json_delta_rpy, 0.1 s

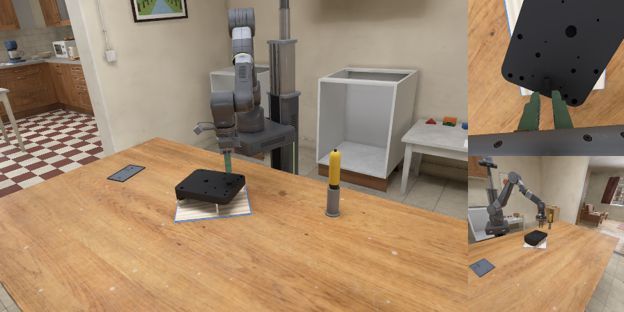R 441 434 151, 0 0 -100, -47 -89 0, 16. Base. Camera 919 1320 630, -45 -80 -40, -85 52 -8

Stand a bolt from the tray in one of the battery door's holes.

{"arm": {"position": {"x": 0.1, "y": -0.3, "z": 0.4}}}
